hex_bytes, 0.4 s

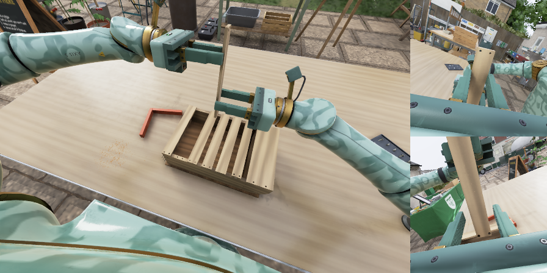R 43 260 279, -95 0 31, 30 17 94, 50. L 28 163 302, 95 -1 -30, -30 -18 -94, 27. Base. Head 18 57. Camera 462, 0 84 55, 100 0 0

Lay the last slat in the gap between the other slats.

8087FC69B8008008008B07CC81879681179788EFFF800800800800800
